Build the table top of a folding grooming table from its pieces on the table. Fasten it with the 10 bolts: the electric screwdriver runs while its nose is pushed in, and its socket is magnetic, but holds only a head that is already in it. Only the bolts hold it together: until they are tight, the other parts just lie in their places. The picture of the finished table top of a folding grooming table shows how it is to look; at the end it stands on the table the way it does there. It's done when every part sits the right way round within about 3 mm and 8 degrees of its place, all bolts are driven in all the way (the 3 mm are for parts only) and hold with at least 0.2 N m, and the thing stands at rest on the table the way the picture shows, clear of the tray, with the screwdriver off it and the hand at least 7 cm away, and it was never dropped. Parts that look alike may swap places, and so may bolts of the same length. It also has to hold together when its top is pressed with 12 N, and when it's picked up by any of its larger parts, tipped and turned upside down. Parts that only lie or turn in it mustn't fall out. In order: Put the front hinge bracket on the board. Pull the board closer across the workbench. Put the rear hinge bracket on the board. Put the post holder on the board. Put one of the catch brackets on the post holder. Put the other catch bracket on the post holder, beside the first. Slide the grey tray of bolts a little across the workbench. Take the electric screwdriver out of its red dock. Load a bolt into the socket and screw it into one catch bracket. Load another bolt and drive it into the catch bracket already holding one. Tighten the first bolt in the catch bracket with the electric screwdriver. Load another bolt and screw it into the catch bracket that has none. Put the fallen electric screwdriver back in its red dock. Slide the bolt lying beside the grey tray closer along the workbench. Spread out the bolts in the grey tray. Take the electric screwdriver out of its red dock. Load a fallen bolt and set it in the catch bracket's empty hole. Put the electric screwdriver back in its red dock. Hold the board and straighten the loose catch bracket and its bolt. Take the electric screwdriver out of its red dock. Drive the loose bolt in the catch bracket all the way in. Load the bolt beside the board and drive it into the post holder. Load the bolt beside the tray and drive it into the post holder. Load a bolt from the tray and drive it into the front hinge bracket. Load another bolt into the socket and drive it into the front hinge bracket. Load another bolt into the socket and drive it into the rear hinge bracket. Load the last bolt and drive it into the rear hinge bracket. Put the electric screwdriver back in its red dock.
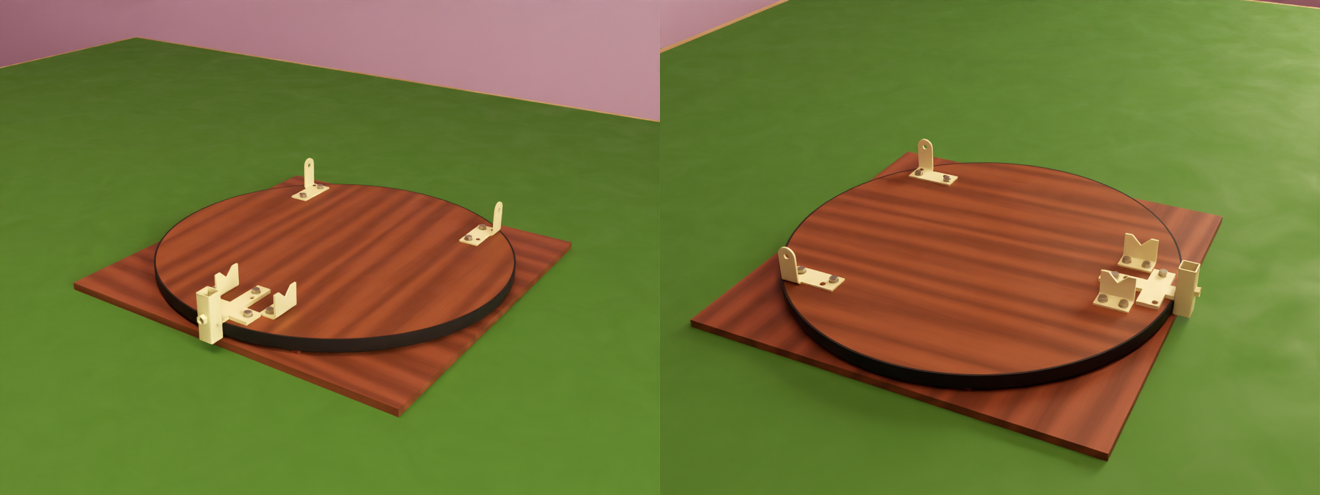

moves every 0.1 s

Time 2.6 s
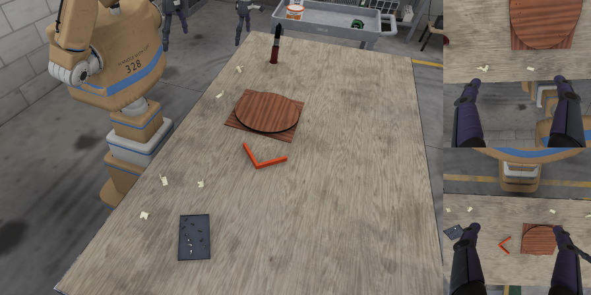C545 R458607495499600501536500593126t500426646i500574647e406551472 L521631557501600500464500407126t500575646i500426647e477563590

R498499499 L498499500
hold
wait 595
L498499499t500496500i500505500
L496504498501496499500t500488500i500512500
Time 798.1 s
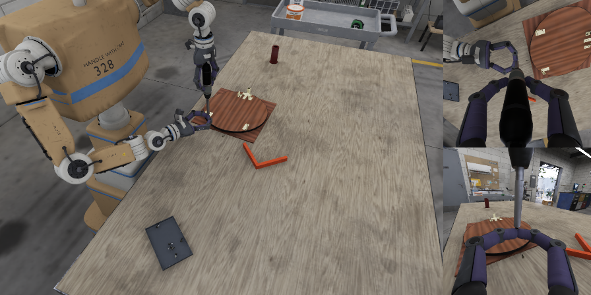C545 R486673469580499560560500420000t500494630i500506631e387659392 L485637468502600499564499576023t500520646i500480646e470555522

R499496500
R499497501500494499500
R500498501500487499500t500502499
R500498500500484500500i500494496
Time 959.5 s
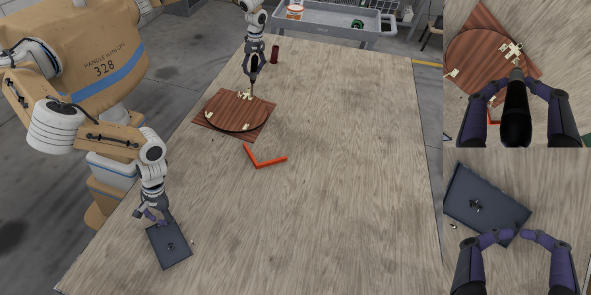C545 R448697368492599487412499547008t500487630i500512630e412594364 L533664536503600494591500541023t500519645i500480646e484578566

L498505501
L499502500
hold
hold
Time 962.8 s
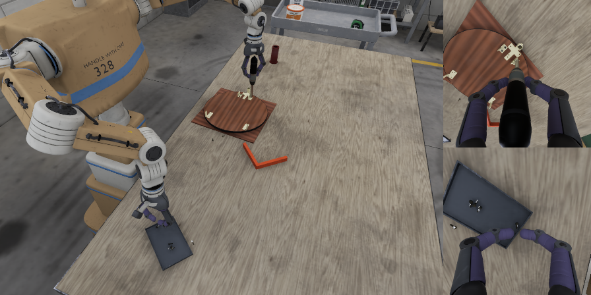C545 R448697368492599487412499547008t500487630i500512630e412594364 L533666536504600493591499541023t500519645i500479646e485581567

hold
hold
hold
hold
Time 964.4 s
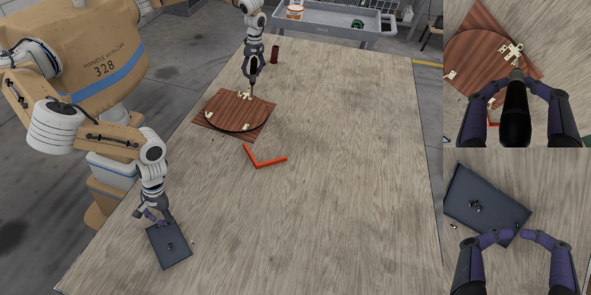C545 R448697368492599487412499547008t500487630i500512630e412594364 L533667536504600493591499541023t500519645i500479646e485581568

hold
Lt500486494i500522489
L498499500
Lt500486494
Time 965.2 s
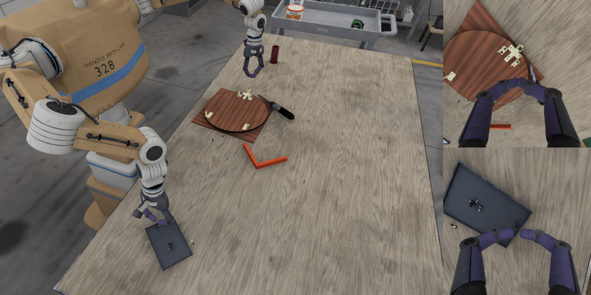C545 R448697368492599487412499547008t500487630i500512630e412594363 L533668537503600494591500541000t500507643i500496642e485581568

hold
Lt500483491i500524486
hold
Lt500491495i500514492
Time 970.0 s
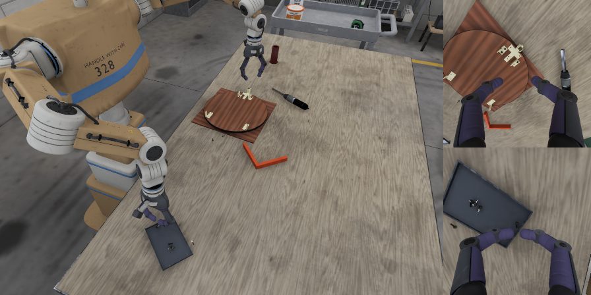C545 R448697368492599487412499547008t500487630i500512630e412594363 L533669537503600494591500541050t500534646i500467647e485581568

L497498502
L497499504
L497499505
L496499505
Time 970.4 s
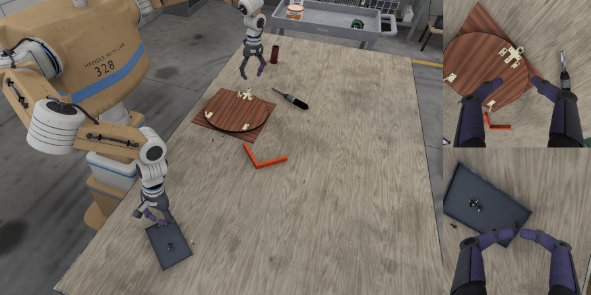C545 R448697368492599487412499547008t500487630i500512630e412594363 L532669538503600494591500541050t500534646i500467647e485581569

L496498504
L497498504
L497499505
hold
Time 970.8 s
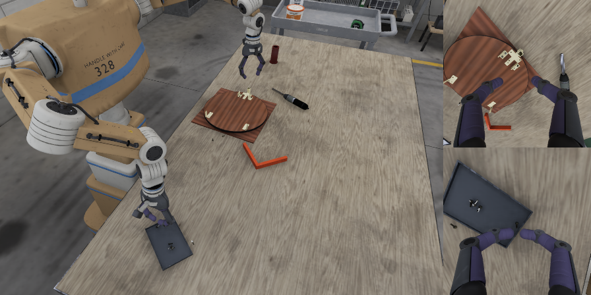C545 R448697368492599487412499547008t500487630i500512630e412594363 L531669540503600494591500541050t500534646i500467647e484581571

hold
Lt500496500i500504500
Lt500495500i500505500
Lt500495500i500505500
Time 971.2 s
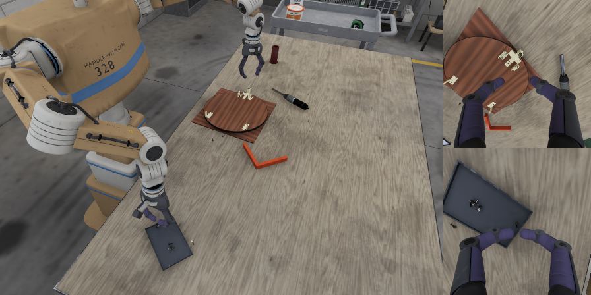C545 R448697368492599487412499547008t500487630i500512630e412594364 L531669540503600494591500541043t500530646i500470647e484581571

Lt500495500i500505500
Lt500495500i500505500
Lt500495500i500505500
Lt500495500i500505500
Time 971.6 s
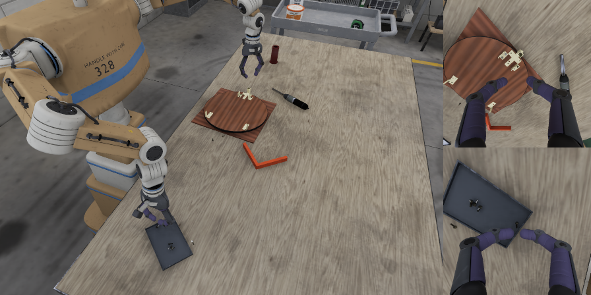C545 R448697368492599487412499547008t500487630i500512630e412594364 L531669540503600494591500541032t500524646i500476647e484581571

Lt500495500i500505500
Lt500495500i500505500
Lt500495500i500505500
Lt500495500i500505500
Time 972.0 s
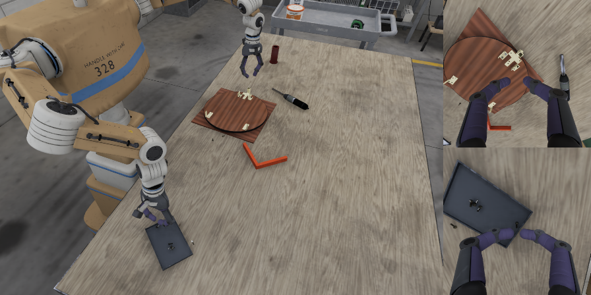C545 R448697368492599487412499547008t500487630i500512630e412594364 L531669540503600494591500541021t500519646i500481647e484581571

Lt500495500i500505500
Lt500495500i500505500
Lt500495500i500505500
Lt500495500i500505500
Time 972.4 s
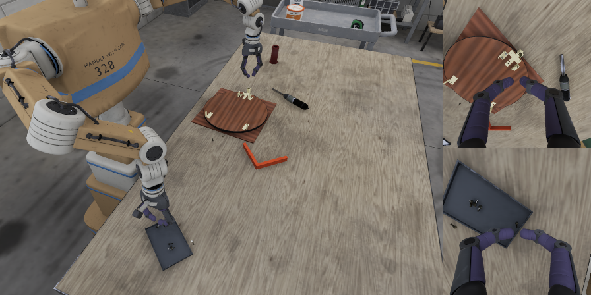C545 R448697368492599487412499547008t500487630i500512630e412594364 L531669540503600494591500541008t500512646i500487647e484581571

Lt500495500i500505500
Lt500495500i500505500
Lt500495500i500505500
Li500505500
Lt500495498i500507497
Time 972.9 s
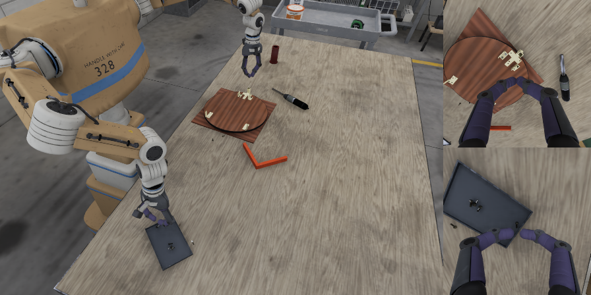C545 R448697368492599487412499547008t500487630i500512630e412594364 L531669540503600494591500541000t500506646i500492647e484581571

Lt500487493i500520490
Lt500479488i500531481
Lt500476485i500535477
Li500534477
Lt500477486
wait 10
Lt500478487i500533478
Lt500489493i500521487
Lt500512500i500495498
Lt500528501i500476500
Li500473501
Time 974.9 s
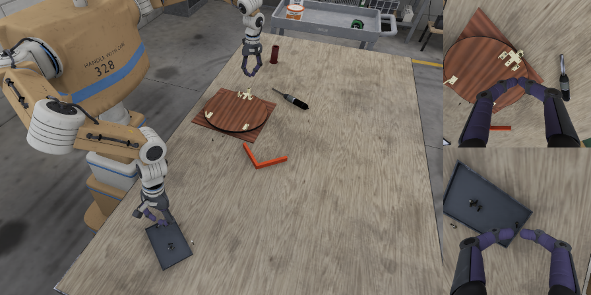C545 R448697368492599487412499547008t500487630i500512630e412594364 L531669540503600494591500541000t500509645i500494645e484581571

Lt500519501i500477502
hold
hold
hold
hold
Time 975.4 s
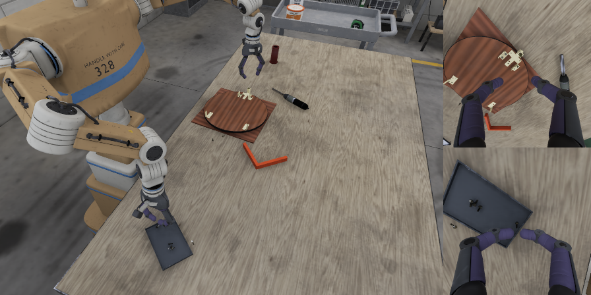C545 R448697368492599487412499547008t500487630i500512630e412594364 L531669540503600494591500541049t500534646i500467647e484581571

hold
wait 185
L498499499500502500500t500494500i500505500
L498500493500509499500
L498503485500517497500t500494500i500505500
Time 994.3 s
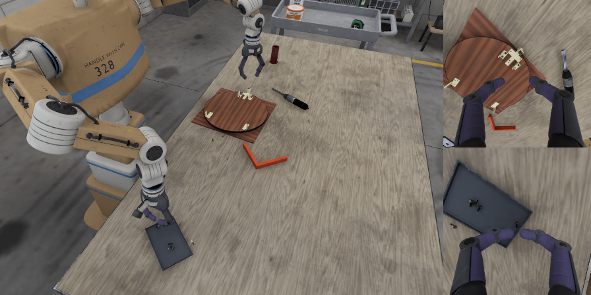C545 R448697368492599487412499547008t500487630i500512630e412594363 L531669539503600494594499535042t500529646i500470647e484581571

L498505478500526494500t500494500i500505500
L499507471499533493500i500505500
L499508465500538492500t500495499i500506499
L498509462500541491500t500489496i500516495
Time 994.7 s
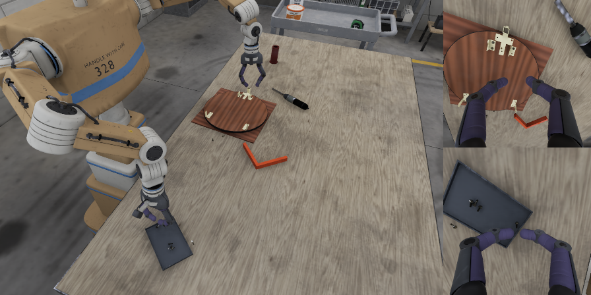C545 R448697368492599487412499547008t500487630i500512630e412594364 L532673524510599490597488480029t500523646i500477646e486582566

L497510460500543490500t500500499i500501500
L497510460500543490500t500503501e505509480
Re500504500 L498509462501542489500
L499509462501541489500
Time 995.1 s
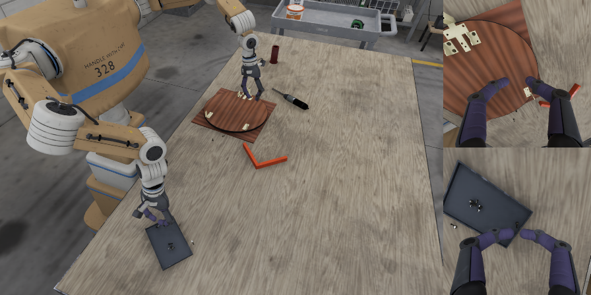C545 R448698368492599487412499547008t500487630i500512630e412594363 L531679507516597484563477426029t500523646i500478646e487585557

L498509460501542488500
L499506459500542487500e503509477
L498509458501543487500
L498511457501542486500
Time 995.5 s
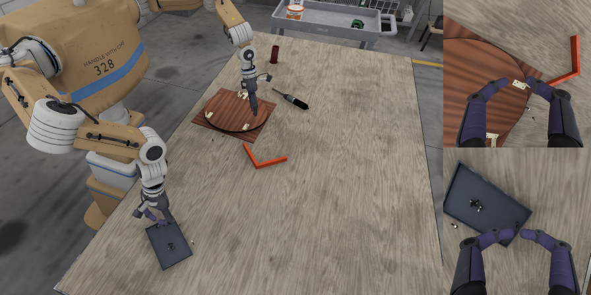C545 R448697368492599487412499547008t500487630i500512630e412593364 L532683488520595474501473404030t500523646i500477646e488588547

L498512458501542485500e499518474
L499509460500540485500
L498509463500537485500e497519477
Re502500502 L499505468500531486500
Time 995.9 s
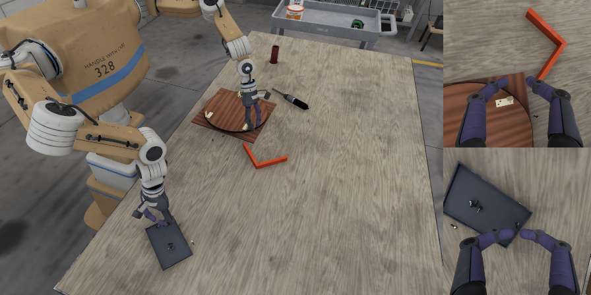C545 R449697368493599487412500547008t500487630i500512630e412594363 L532687470522591463443481420030t500523646i500477646e488594536

L499505477500524490500
L498504487500515494500
L499498493499507496500
hold
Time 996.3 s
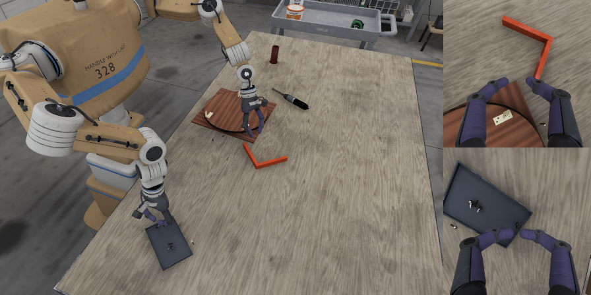C545 R448697368493599487412499547008t500487630i500512630e412595363 L532688464522589459427487433030t500523646i500477646e487597531

hold
hold
hold
B500501500
B500507500
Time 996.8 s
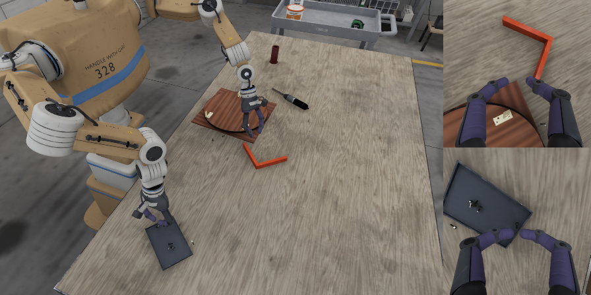C545 R448697368492599487412499547008t500487630i500512630e412595363 L532688464522589459427487433030t500523646i500477646e487597532

B500516500
B500526500
B500536500
B500545501
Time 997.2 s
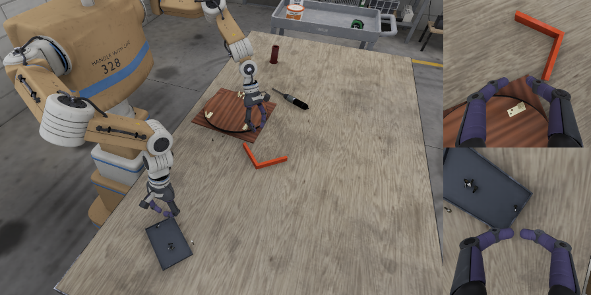C545 R452697378493599487412499547008t500487630i500512630e416594374 L536688474522589459427487433030t500523646i500477646e491597542

B500551501
B500557500
B499563500
B499565501
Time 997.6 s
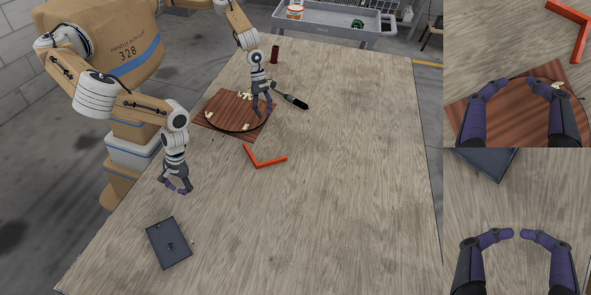C545 R460697398492599487412499547008t500487630i500512630e425595396 L544688494522589459427487433030t500523646i500477646e500597565

B500568501
B500569501
B500566501
L499499501 B500561500
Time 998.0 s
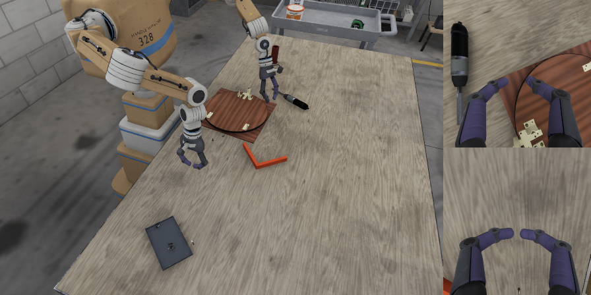C545 R472697429492599487411499546008t500487630i500512630e436595424 L556689525522589459428487432030t500523646i500477646e510597592

B499558500
B499551501
B500543501
B500535500
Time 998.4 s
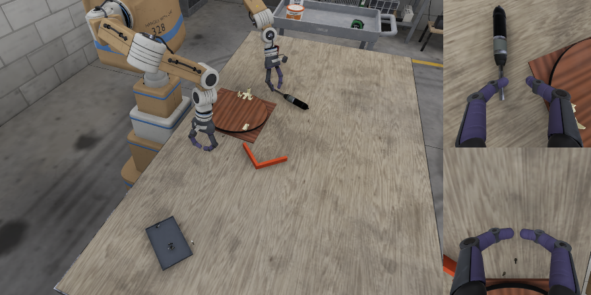C545 R480697450493599487411499546008t500487630i500512630e444595445 L564689547522589459428487432030t500523646i500477646e518597613

B500525500
B500515500
hold
hold
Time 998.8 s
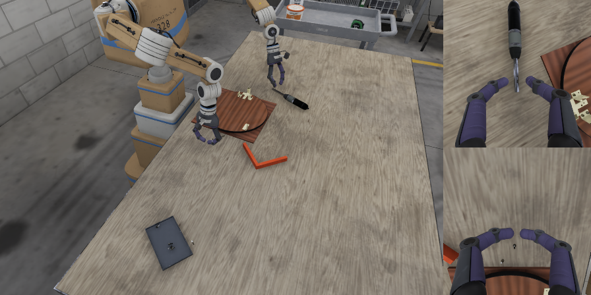C545 R483697457492599487411499546008t500487630i500512630e446595451 L566689553522589459428487432030t500523646i500477646e520597620

hold
hold
hold
hold
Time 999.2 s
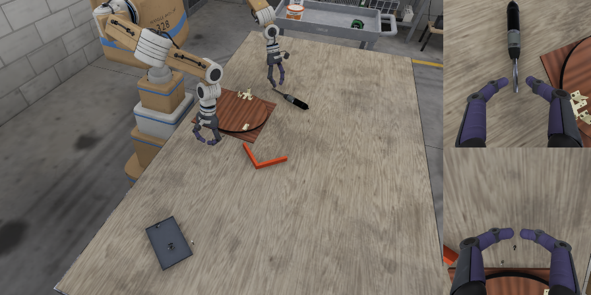C545 R483697457493599487411499546008t500487630i500512630e446595451 L566689553522589459428487432030t500523646i500477646e520597620

hold
hold
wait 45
L499499501
L499503501
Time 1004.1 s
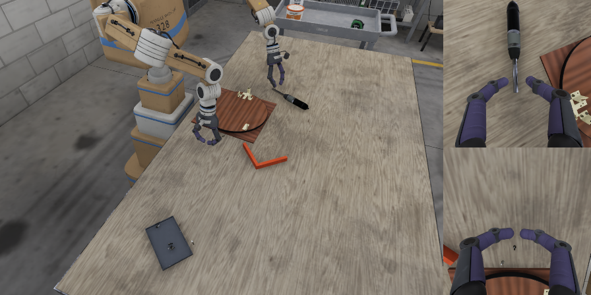C545 R483697457493599487411499546008t500487630i500512630e446595451 L566689553522589459428487432030t500523646i500477646e520597620

L500508501
L500513501
L500516500
L500514500499501500500
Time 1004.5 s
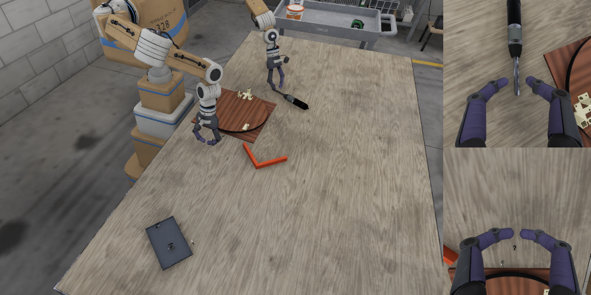C545 R483697457493599487411499546008t500487630i500512630e446595451 L567694553522589459427487432030t500523646i500477646e520602618

L499511501
L498506500
L499504501
L499501501
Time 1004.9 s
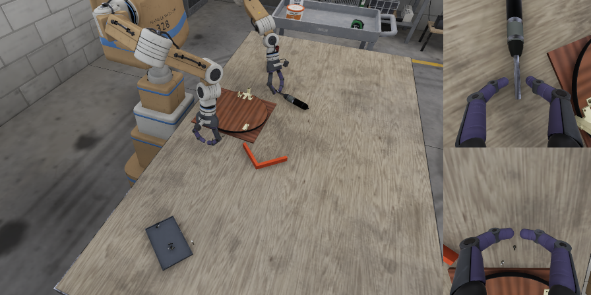C545 R483697457493599487411499546008t500487630i500512630e446595451 L567698552521589459427486433030t500523646i500477646e519606617

hold
Lt500495500i500505500
hold
Lt500495500
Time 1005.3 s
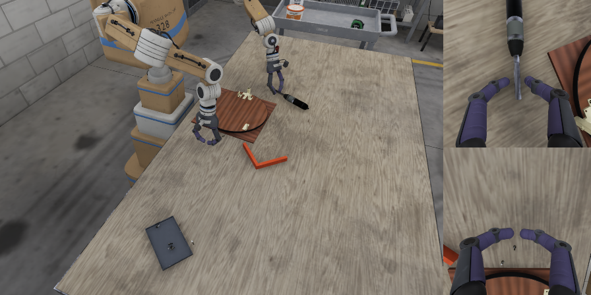C545 R483697457493599487411499546008t500487630i500512630e446595451 L567699552521589459427486433026t500521646i500479647e519606617

Lt500495500i500505500
Lt500495500i500505500
Lt500495500i500505500
Lt500495500i500505500
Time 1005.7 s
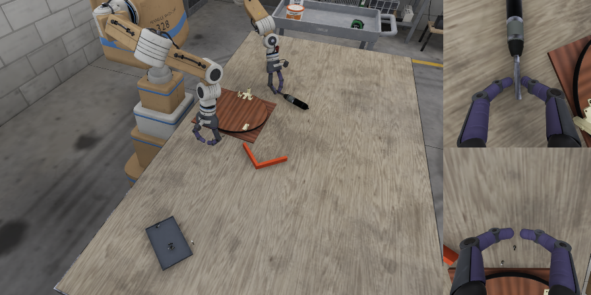C545 R483697457493599487411499546008t500487630i500512630e446595451 L567699552521589459427486433013t500515646i500485647e519606617

Lt500495500i500505500
Lt500495500i500502500
Lt500495498i500508497
Lt500490494i500516492
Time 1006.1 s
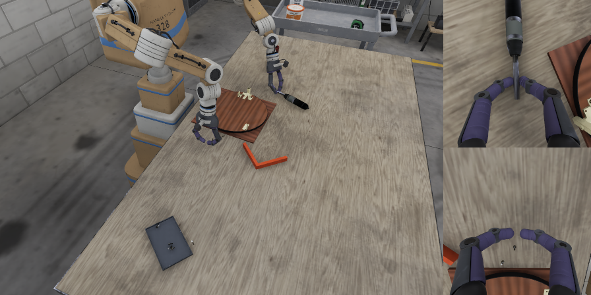C545 R483697457493599487411499546008t500487630i500512630e446595451 L567699552521589459427486433007t500511647i500487647e519606617

Lt500486492i500523488
hold
Lt500486494
hold
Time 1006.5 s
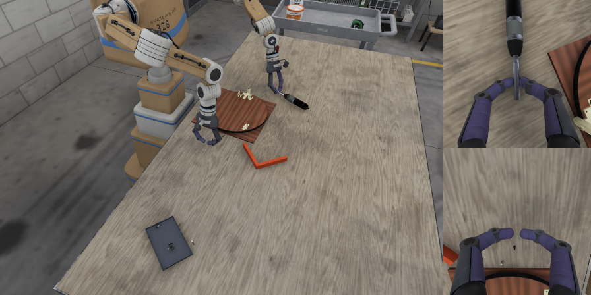C545 R483697457493599487411499546008t500487630i500512630e446595451 L567699552521589459427486433005t500510645i500488646e519606617

hold
hold
Lt500486493
hold
L496498504
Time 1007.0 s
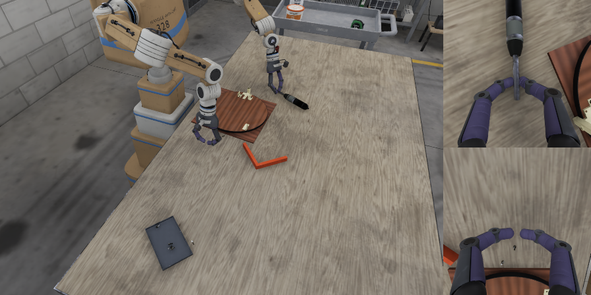C545 R483697457493599487411499546008t500487630i500512630e446595451 L567699552521589459427486433005t500510645i500488646e519606617

L493498507
L490498511
L487498515
L484498518
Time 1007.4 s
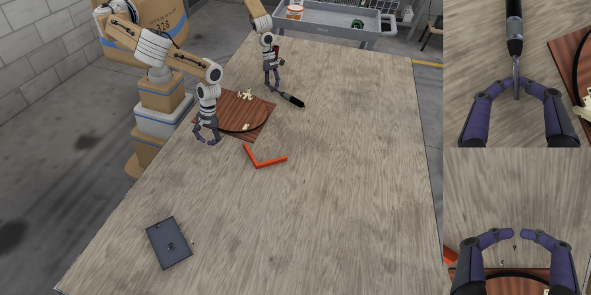C545 R483697457493599487411499546008t500487630i500512630e446595451 L562699557522588459427487433005t500510645i500488646e521603623

L482499520
L482498522
L482498521
L482498521e502501523
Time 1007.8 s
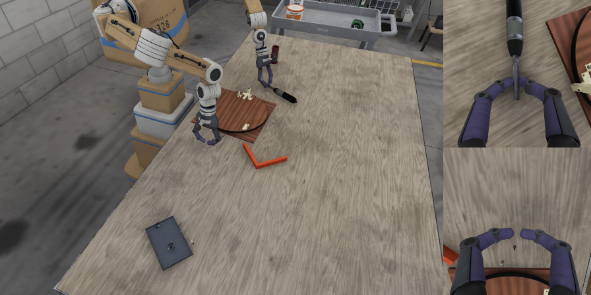C545 R483697457493599487411499546008t500487630i500512630e446595451 L556699565522588459427487433005t500510645i500488646e522600633

L481498521
L481499521
L481498522
L481498521
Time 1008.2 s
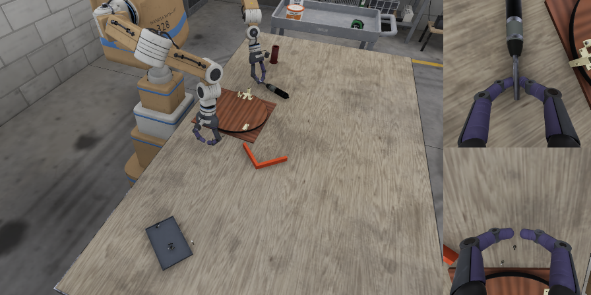C545 R483697457493599487411499546008t500487630i500512630e446595451 L547698575522588459427487433005t500510645i500488646e522599644

L481499521e497503522
L481499521e496507524
L482499520
L482499520
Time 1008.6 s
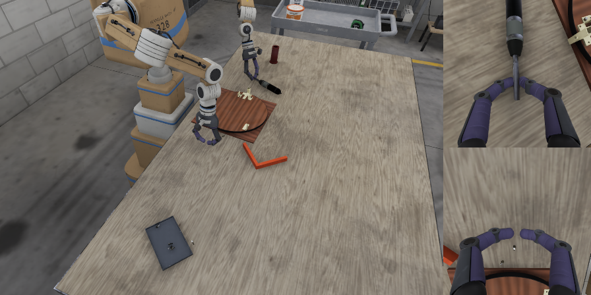C545 R483697457492599487411499546008t500487630i500512630e446595451 L539699583522588459427487433005t500510645i500488646e520601655

L482498519
L483498519
L484498518e494504519
L487498513
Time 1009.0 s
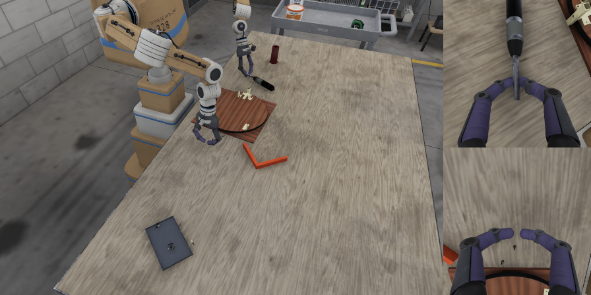C545 R483698457493599487411499546008t500487630i500512630e446595451 L531699591522588459427486433005t500510645i500488646e518601663

L490498510t500488495i500519492e495506512
L495498505t500495498i500508497
Lt500501500i500499500
Lt500503500i500497500
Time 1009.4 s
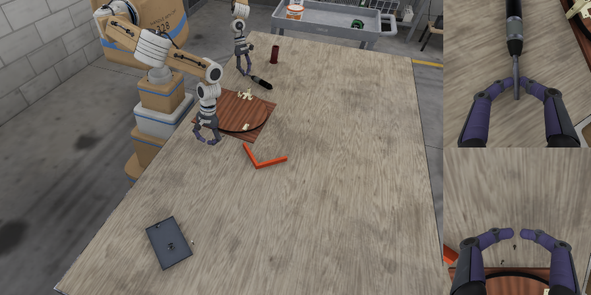C545 R483697457493599487411499546008t500487630i500512630e446595451 L530699593521588459427486433008t500511646i500487646e516603667

Lt500504500i500496500
Lt500514500i500487500
hold
Lt500509500i500492500
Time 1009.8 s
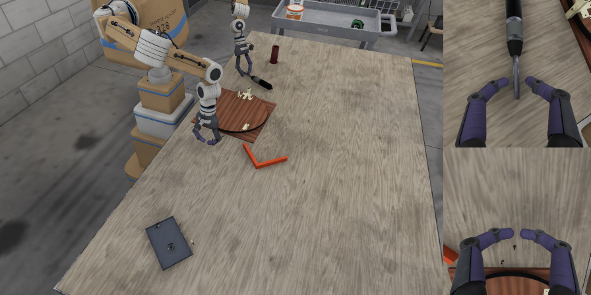C545 R483697457493599487411499546008t500487630i500512630e446595451 L530698593521589459427486433032t500524646i500476647e516603667

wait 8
Lt500503500i500498500
L499495501t500508500i500492500
L499489501
L500483499501500500500
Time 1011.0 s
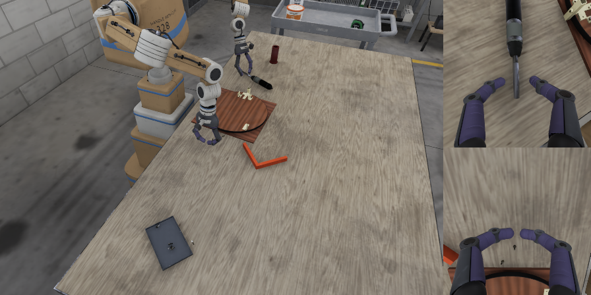C545 R483697457493599487411499546008t500487630i500512630e446595451 L530696593521588459427486433045t500532646i500469647e516601668

L502479496502500500500
L507478489504500501500
L514480482507500502500
L521486475510501502500
